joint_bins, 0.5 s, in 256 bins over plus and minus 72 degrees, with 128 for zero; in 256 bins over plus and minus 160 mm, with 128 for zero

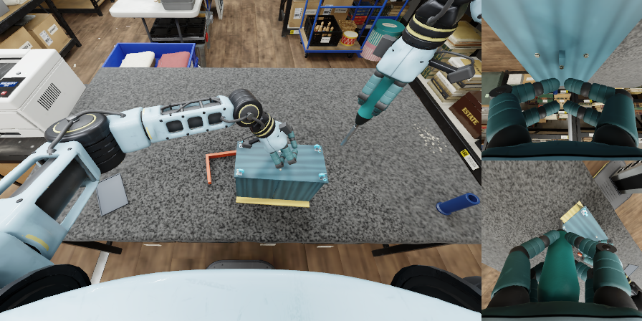R joints 99 63 -80 104 -81 106 88, 454 -289 1160, 1 1 -100, -70 71 0, 6, tips 22 -10 128, 19 12 129, -19 5 127, -19 -8 128. L joints 72 14 -87 87 -91 51 63, 439 -150 986, -4 -64 -76, 100 -7 0, 4, tips 19 10 109, 19 -10 109, -19 -10 109, -19 10 109. Torso joints 770. Base. Head 0 58. Camera 124 -1 1456, 53 0 -85, 0 -100 0

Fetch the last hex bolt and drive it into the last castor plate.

128 128 128 128 128 128 128 0 128 128 128 128 128 128 128 128 128 128 128 128 143 101 121 104 129 156 138 15 128 128 128 128 128 128 128 127 128 128 128 128 128 128 128 128 128 128
